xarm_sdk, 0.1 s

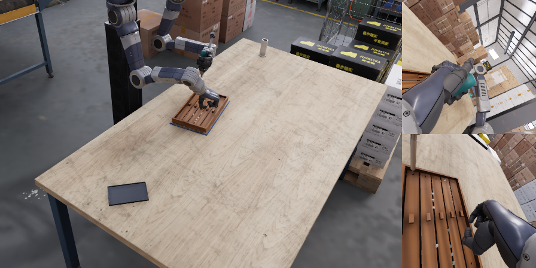R 527 -127 65, 0 0 -100, 48 88 0, 4, tips 18 33 106, 18 61 108, 6 44 75, -10 40 66, -21 39 60. L 366 -15 231, -28 -93 22, -96 29 2, 0, tips 65 -96 78, 21 -44 87, 5 -36 80, -11 -33 73, -30 -52 78. Base. Camera 1277 -1450 1115, -40 68 -62, 83 55 7
right.set_servo_cartesian([526.9, -126.6, 64.8, -180.0, 0.1, 151.4])
right.set_gripper_position(33)
right.move_thumb(17.5, 33.5, 106.3)
right.move_index(18.3, 60.8, 107.9)
right.move_middle(6.3, 43.7, 74.6)
right.move_ring(-9.6, 40.0, 66.3)
right.move_little(-21.2, 39.1, 59.6)
left.set_servo_cartesian([365.7, -15.5, 230.6, 4.5, -77.5, 68.6])
left.set_gripper_position(0)
left.move_thumb(65.1, -96.2, 78.1)
left.move_index(21.1, -44.0, 87.5)
left.move_middle(5.3, -36.4, 79.5)
left.move_ring(-11.1, -33.4, 73.0)
left.move_little(-29.6, -52.2, 78.1)
base.move(0.0, 0.0, 0.0)

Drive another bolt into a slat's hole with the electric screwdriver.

right.set_servo_cartesian([526.9, -126.6, 64.8, -179.9, 0.1, 151.4])
right.set_gripper_position(36)
right.move_thumb(17.2, 33.8, 106.4)
right.move_index(18.1, 60.0, 107.7)
right.move_middle(6.3, 43.8, 74.7)
right.move_ring(-9.6, 40.0, 66.4)
right.move_little(-21.1, 39.1, 60.4)
left.set_servo_cartesian([365.5, -15.6, 231.0, 4.3, -77.7, 68.8])
left.move_thumb(64.7, -95.4, 79.7)
left.move_index(21.2, -43.7, 81.9)
left.move_middle(5.6, -37.0, 74.0)
left.move_ring(-11.1, -34.1, 70.8)
left.move_little(-29.5, -52.3, 77.4)
base.move(0.1, -0.2, 0.0)
